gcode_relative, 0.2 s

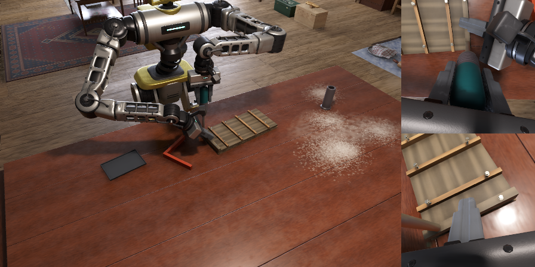R 386 16 45, 10 71 -70, 99 -14 0, 0. L 342 9 197, 0 0 -100, -18 -98 0, 34. Base. Camera 1241 -427 880, -69 32 -65, 43 90 -1

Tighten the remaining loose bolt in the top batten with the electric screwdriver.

T2 G91 G1 X0.0 Y0.0 Z0.0 A0.0 B0.0 C0.0 S0.4
